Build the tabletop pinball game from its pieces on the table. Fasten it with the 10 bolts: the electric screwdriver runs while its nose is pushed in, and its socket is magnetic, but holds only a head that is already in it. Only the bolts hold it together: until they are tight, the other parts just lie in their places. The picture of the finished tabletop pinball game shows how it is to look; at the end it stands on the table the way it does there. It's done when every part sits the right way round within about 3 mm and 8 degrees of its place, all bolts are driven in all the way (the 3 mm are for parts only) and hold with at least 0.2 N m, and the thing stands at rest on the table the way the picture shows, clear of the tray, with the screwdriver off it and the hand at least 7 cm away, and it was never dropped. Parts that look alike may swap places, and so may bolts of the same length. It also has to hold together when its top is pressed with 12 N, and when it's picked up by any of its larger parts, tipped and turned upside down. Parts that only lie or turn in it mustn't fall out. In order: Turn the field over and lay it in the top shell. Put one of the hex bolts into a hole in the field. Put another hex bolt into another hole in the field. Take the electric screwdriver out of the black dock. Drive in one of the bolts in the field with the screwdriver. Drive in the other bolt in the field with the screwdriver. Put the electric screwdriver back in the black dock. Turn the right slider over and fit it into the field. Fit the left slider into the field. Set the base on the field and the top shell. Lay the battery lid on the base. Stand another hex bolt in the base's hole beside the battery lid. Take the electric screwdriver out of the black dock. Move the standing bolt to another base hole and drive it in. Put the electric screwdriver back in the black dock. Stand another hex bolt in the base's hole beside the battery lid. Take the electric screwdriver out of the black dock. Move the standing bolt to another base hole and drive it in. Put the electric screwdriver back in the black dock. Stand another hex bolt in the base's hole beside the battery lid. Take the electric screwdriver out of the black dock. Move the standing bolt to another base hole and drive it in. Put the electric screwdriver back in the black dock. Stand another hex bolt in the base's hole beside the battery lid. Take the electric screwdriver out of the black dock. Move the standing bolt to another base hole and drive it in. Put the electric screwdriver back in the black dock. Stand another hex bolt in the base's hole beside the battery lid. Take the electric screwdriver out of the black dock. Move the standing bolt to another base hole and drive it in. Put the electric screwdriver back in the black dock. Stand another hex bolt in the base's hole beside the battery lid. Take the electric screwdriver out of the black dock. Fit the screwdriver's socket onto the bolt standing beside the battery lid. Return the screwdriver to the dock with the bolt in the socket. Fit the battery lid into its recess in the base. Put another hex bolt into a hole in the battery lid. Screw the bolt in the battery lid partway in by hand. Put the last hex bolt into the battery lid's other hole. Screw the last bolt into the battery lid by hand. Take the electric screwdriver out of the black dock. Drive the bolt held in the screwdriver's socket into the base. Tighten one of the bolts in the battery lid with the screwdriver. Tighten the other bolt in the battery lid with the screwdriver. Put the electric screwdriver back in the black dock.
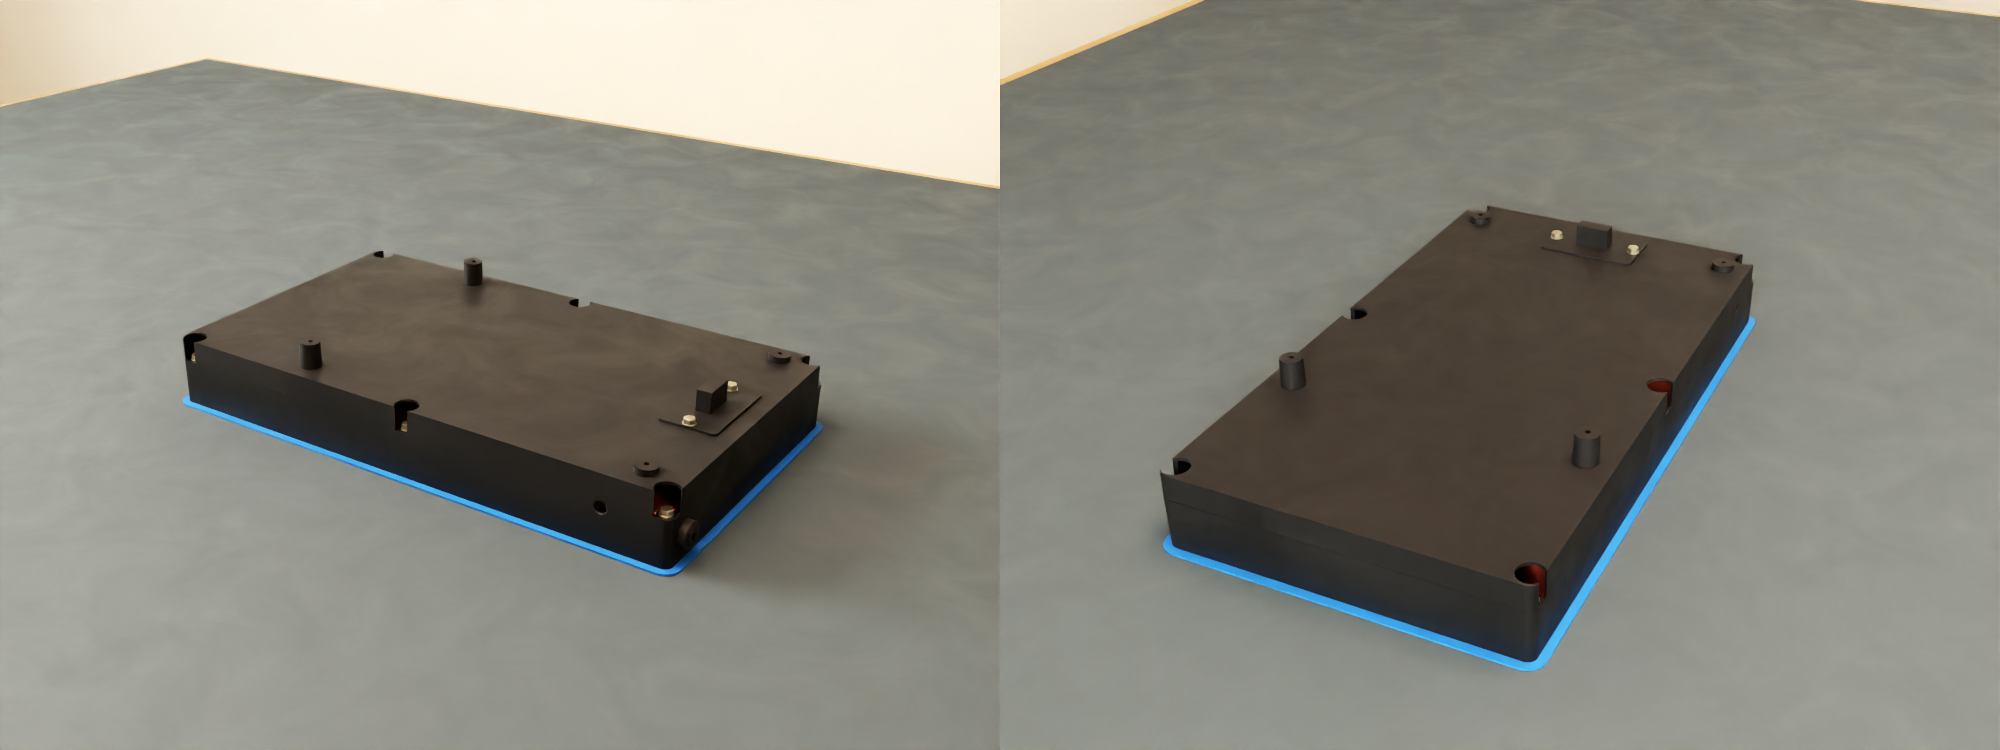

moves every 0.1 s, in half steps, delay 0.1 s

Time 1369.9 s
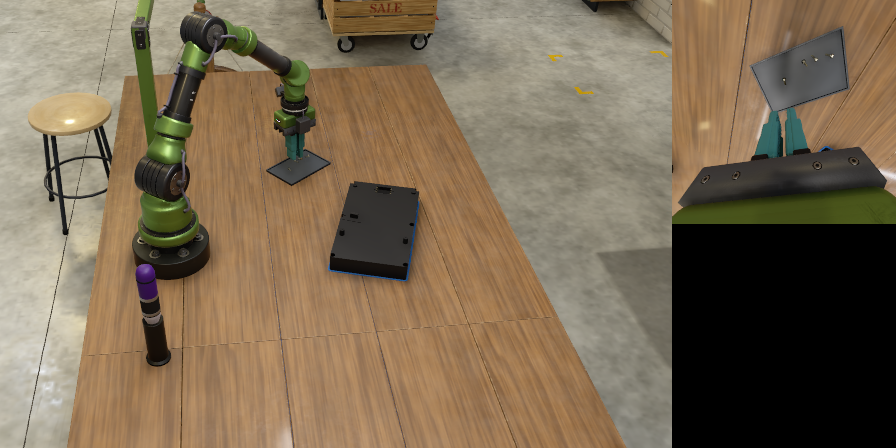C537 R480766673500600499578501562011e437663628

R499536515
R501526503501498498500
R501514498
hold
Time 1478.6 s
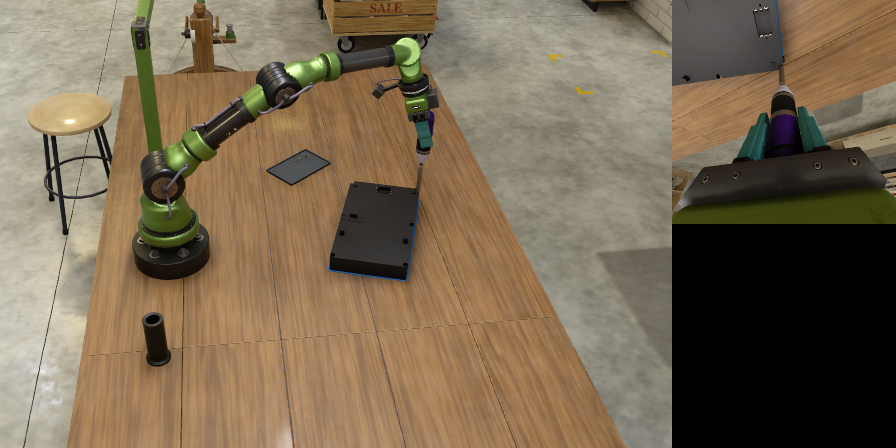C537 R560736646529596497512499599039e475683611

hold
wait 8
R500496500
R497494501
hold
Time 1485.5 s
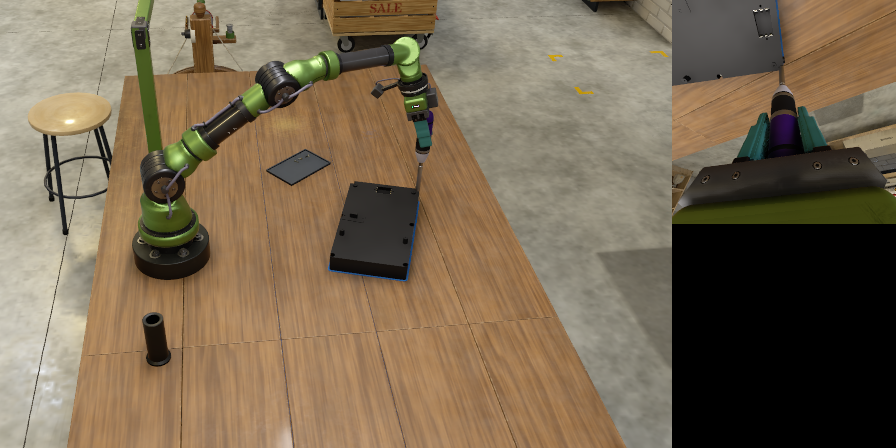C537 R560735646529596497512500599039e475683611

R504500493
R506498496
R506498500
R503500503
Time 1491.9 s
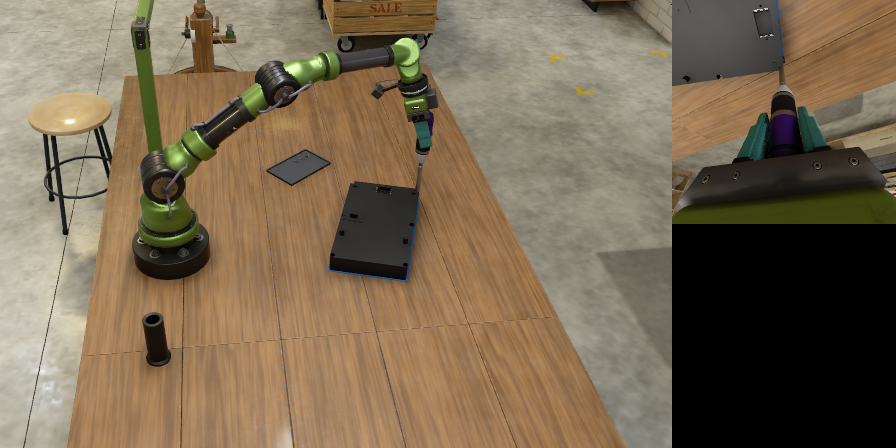C537 R560736646529596497512499599039e475683611

hold
hold
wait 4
R501502498
hold
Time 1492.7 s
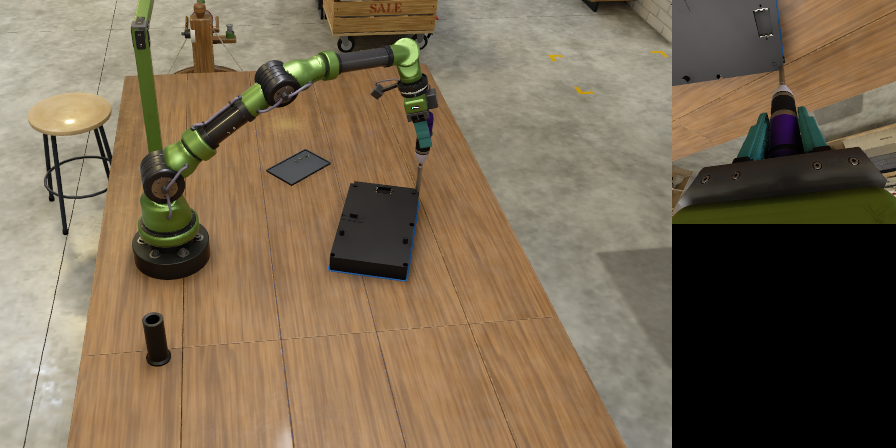C537 R560736646530595497512499599039e474682611

hold
R500498500
R500496500
R499494497
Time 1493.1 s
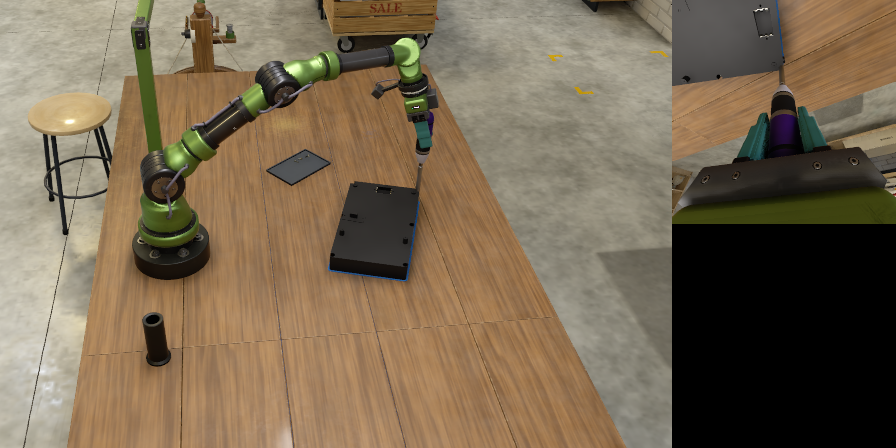C537 R560736646529596497512500599039e475683611

R497496497
R499500497
hold
hold
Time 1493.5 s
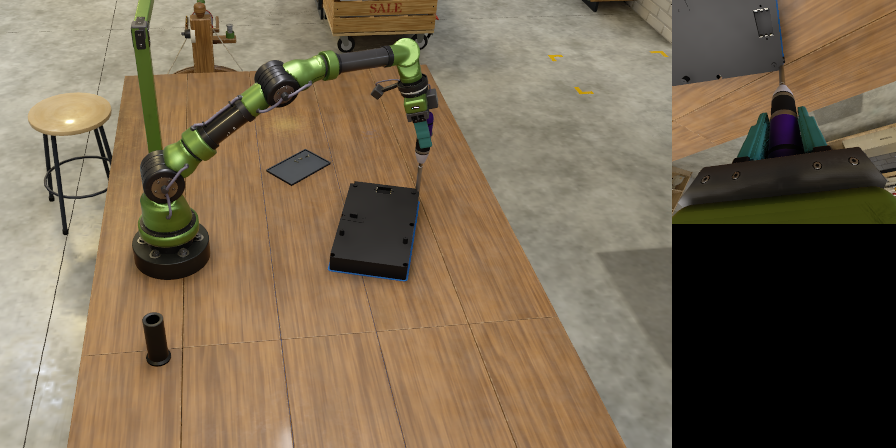C537 R560736646529596497512499599039e474682611

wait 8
R500498500
R500496500
R500494500
R502496501
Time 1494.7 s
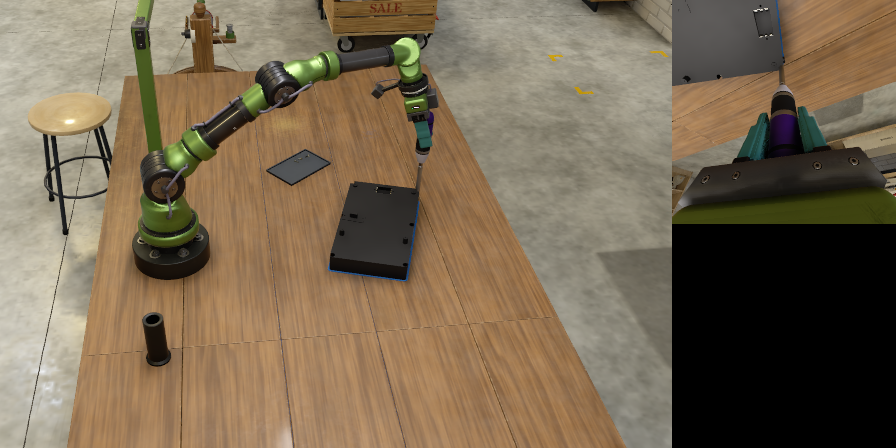C537 R560736646529596497512500599039e475683611

R502500501
R500504500
hold
hold
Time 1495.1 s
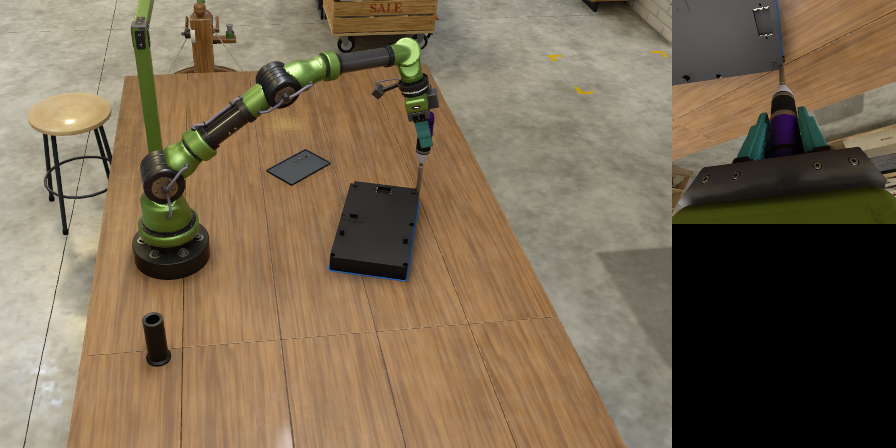C537 R560736646529596497512500599039e475683611

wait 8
R501498498
R501496498
R496496499
R494496500
R496500499
hold
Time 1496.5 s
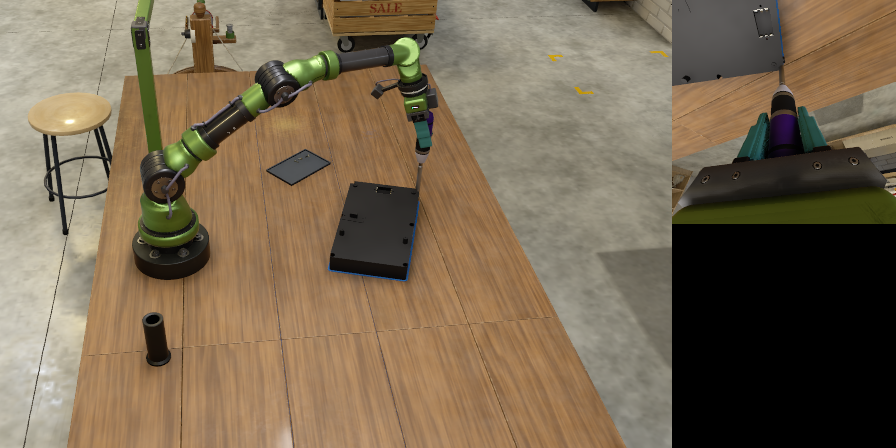C537 R560736646530595497512500599039e474682611

hold
R498502499
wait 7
R498500499
R501498498
R501494498
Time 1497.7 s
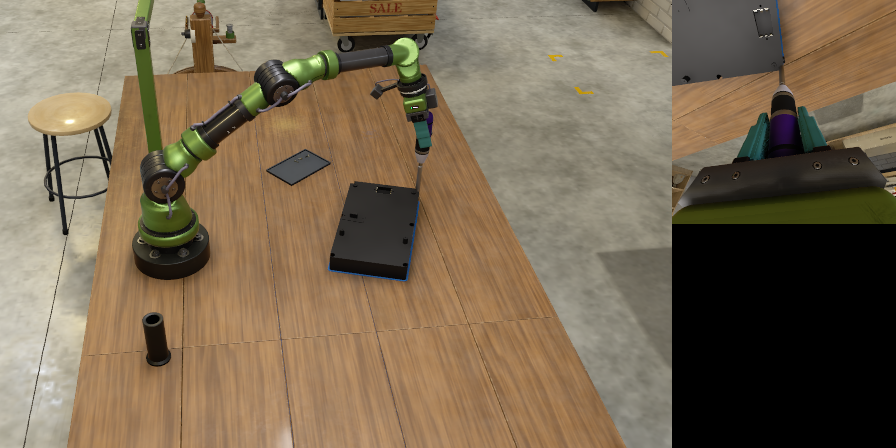C537 R560736646530595497512500599039e474682611

R501494496
R502496494
R501502496
R501504496
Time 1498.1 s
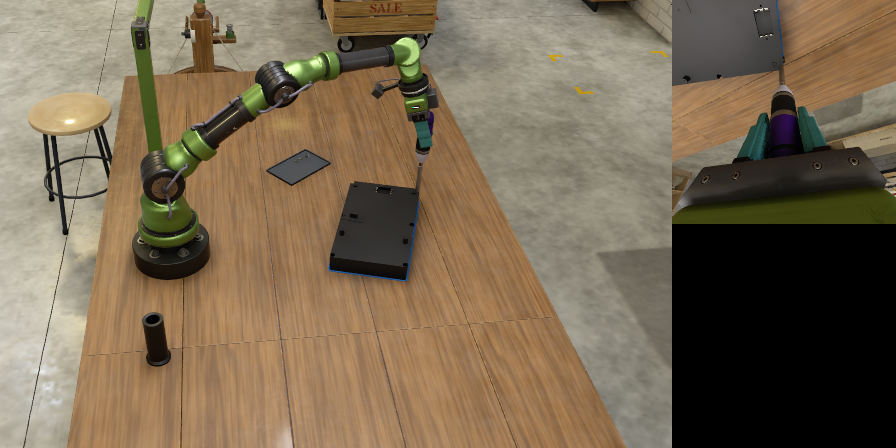C537 R560736646529596497512499599039e475683611

hold
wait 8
R501500498
R500498500
R499496502
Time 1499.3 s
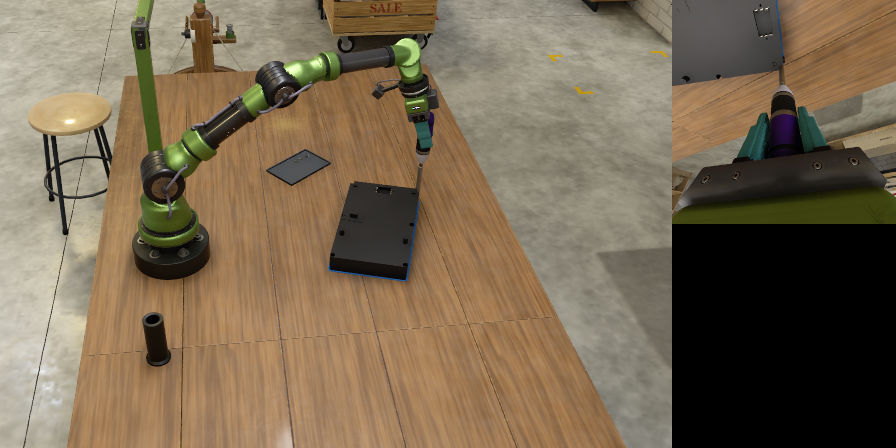C537 R560736646529596497512499599039e475683611

R499496502
R499496502
R499500502
R499502502
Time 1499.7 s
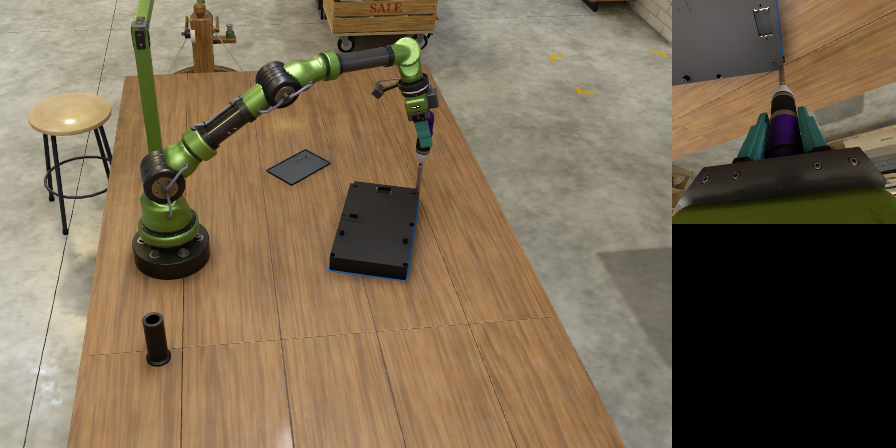C537 R560736646529596496512500599039e475683612

hold
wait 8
R500500500
R499498497
R499496497
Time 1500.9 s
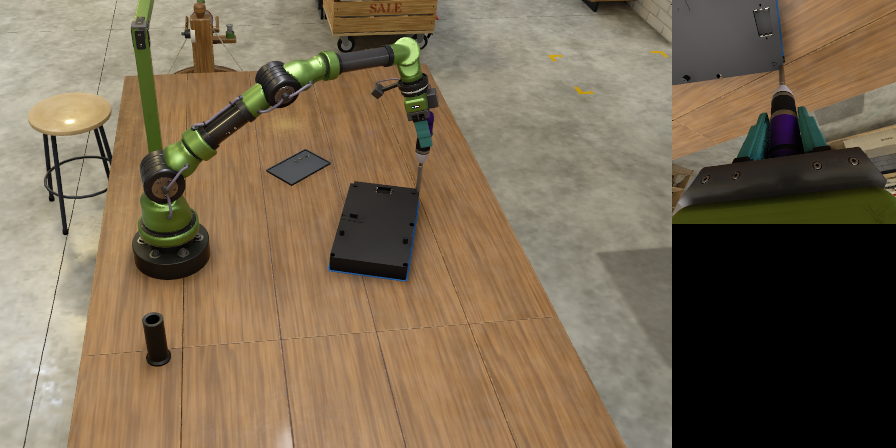C537 R560736646529595496512500599039e475683612

R501494498
hold
R500498500
R498498499
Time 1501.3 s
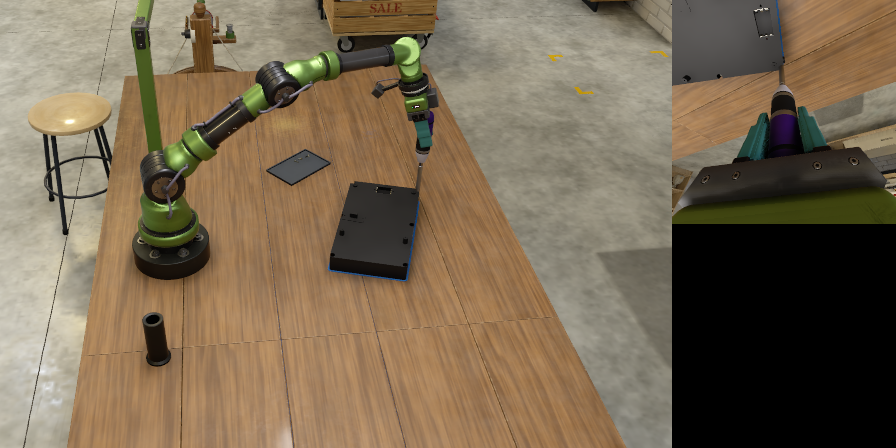C537 R560736646529596497512500599039e475683612

R496496499
R497496497
R500498494
R502498494
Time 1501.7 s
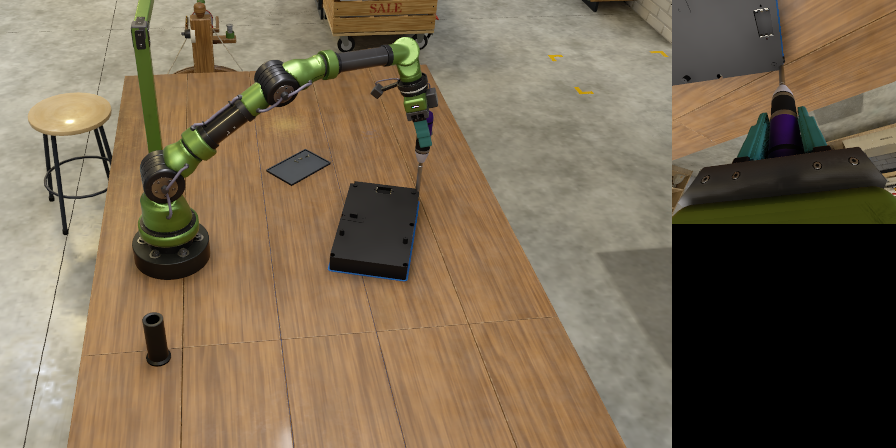C537 R560736646530595497512500599039e474682611

R503498497
R504498499
R501500503
R499498504
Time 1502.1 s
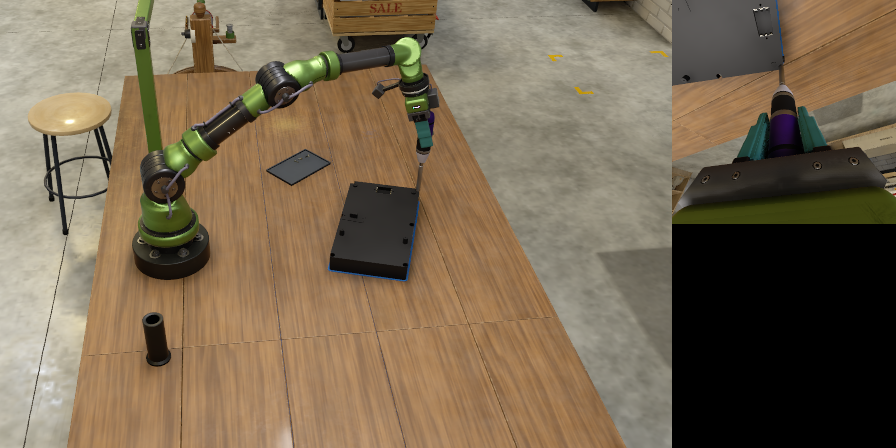C537 R561736646529596497512499599039e475683611

R495498503
R494498500
R495496496
R496498494
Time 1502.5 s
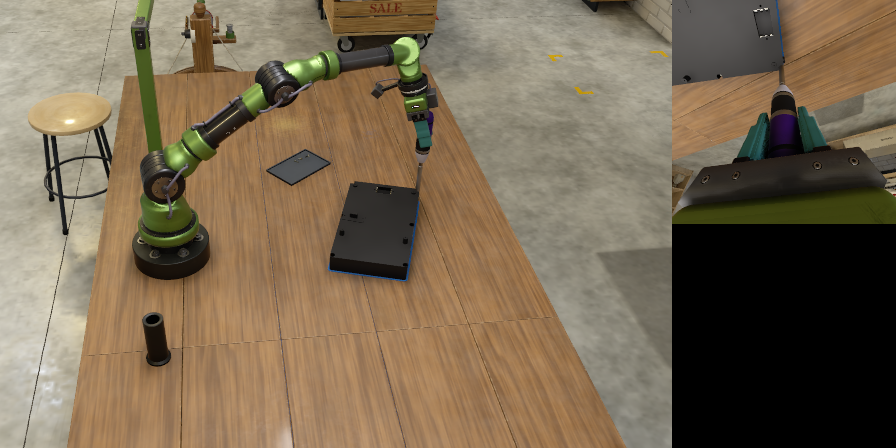C537 R560736646530595496512500599039e474683611

R500498494
R504498495
R505498497
R504498501
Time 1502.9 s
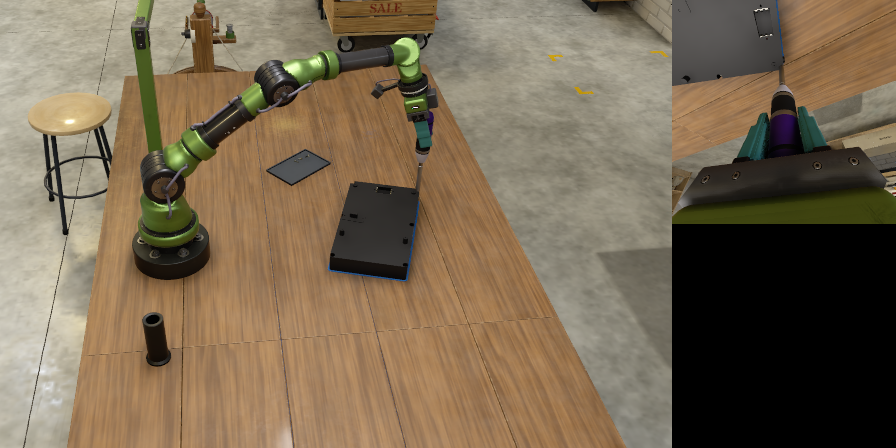C537 R560735646529596498512499599039e474682611

R501498504
R498498506
R492498504
R492498499
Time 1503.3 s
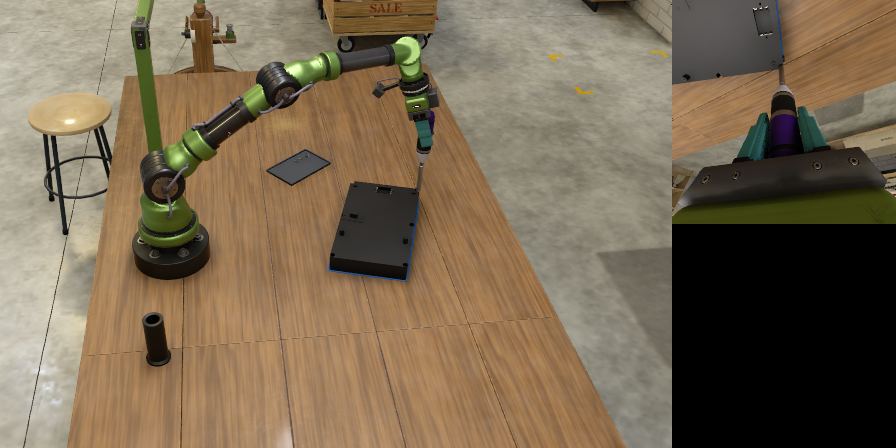C537 R561735646529596496512500599039e475684612

R496496494
R499498491
R502498492
R506500496
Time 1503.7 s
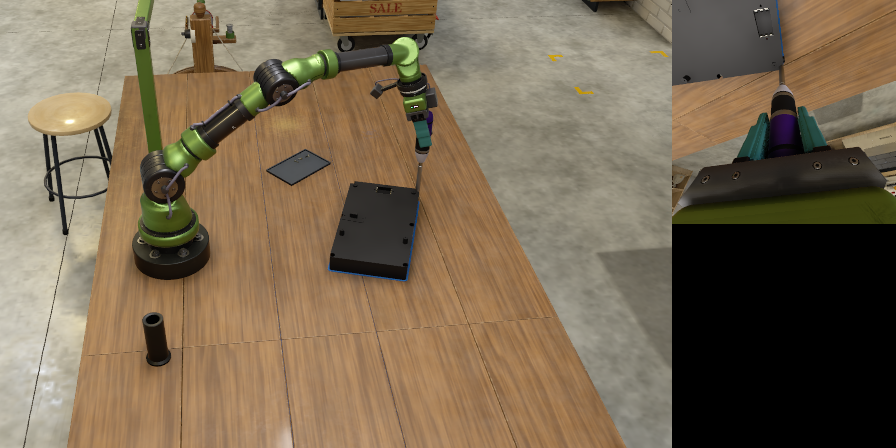C537 R560735646530595497512499599039e474682611

R506500500
R505500504
R500498506
R496498505
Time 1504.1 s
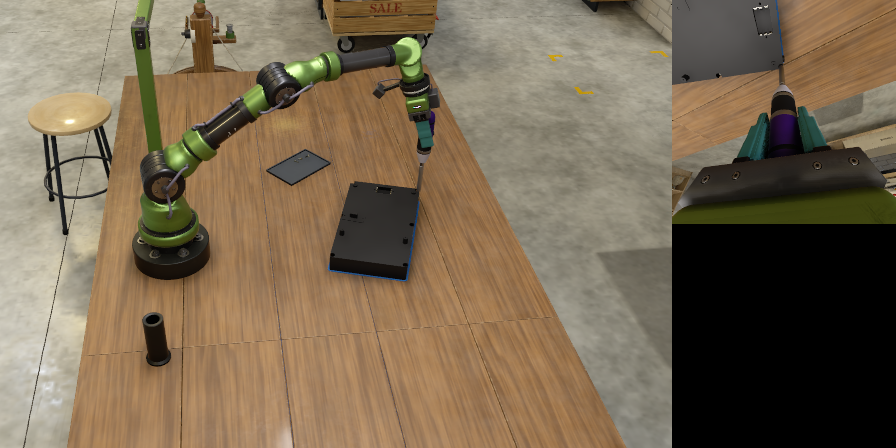C537 R561736646529596497512500599039e475684612

R495500503
R496500499
R497500497
R497498497
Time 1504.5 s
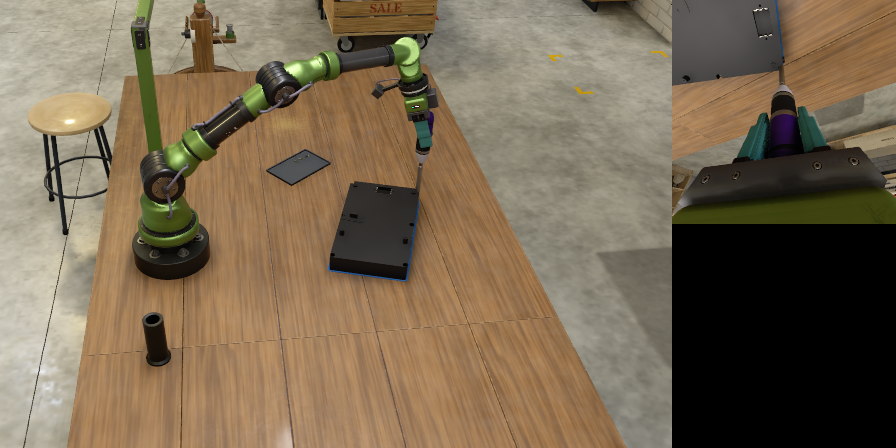C537 R560736646529596496512500599039e475683612

R497500497
R497498495
R502498494
hold
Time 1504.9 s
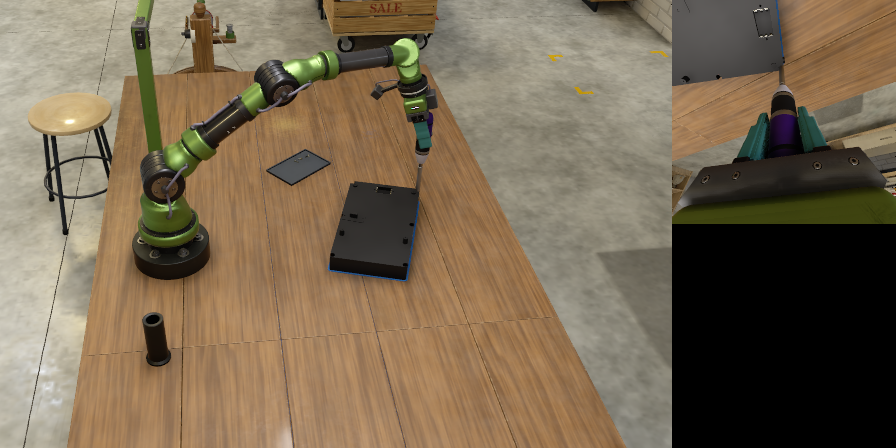C537 R560736646530595497512499599039e474682611

R503500499
R502498501
R499498502
R497498501
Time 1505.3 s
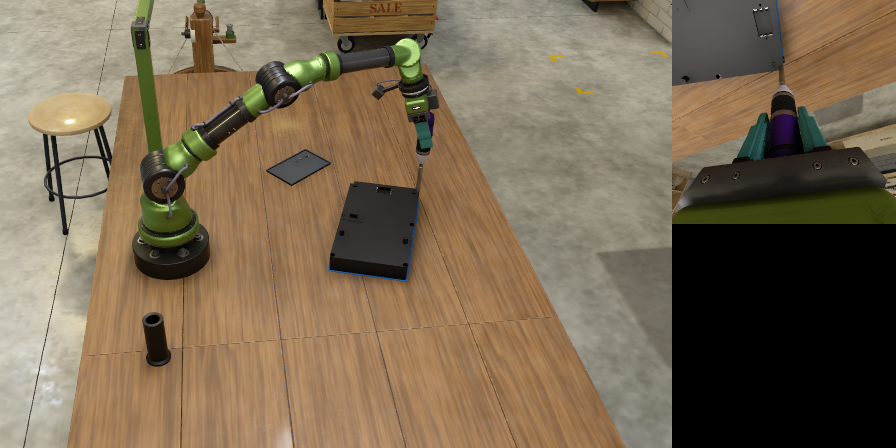C537 R560736646529596497512499599039e475683611

R498500499
R499500497
hold
hold
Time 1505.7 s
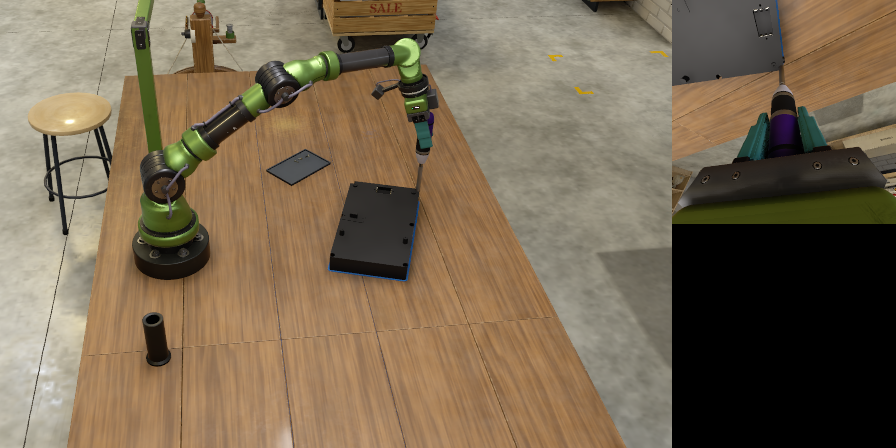C537 R560736646529596497512500599039e475683611

hold
hold
hold
hold
hold
hold
hold
hold
hold
R499498497
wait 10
R500496500
hold
R500496500
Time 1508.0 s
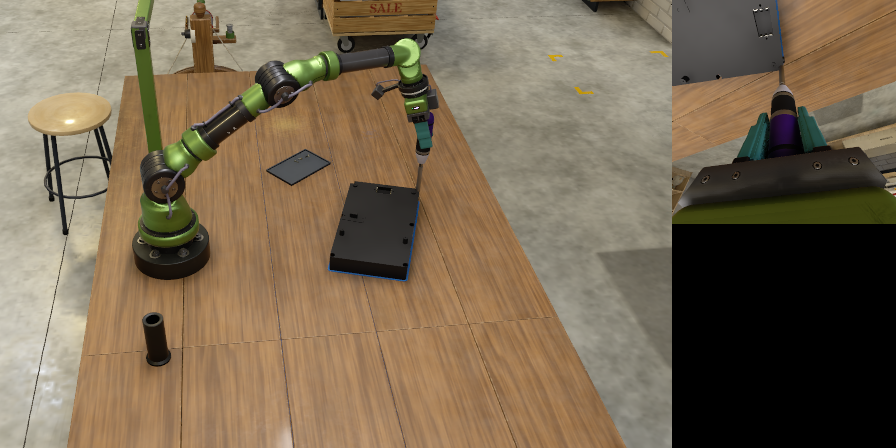C537 R560736646529596497512499599039e475683611

R500498500
R500502500
R498504499
hold
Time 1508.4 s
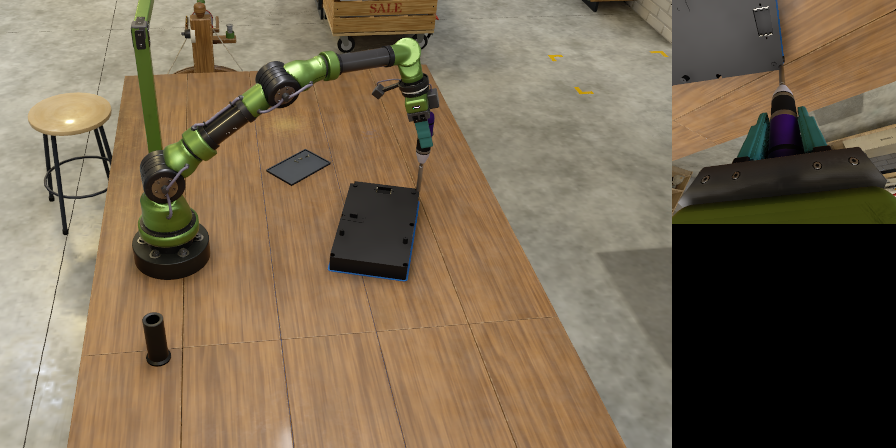C537 R560736646529596497512500599039e475683612

hold
R501504498
hold
hold
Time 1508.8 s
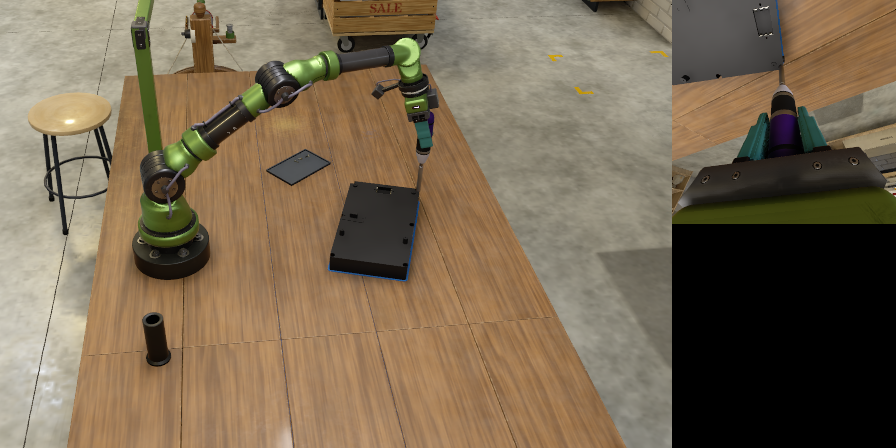C537 R560736646529596497512500599039e475683611

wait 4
R500502500
R501498498
hold
hold
hold
R501502498
hold
hold
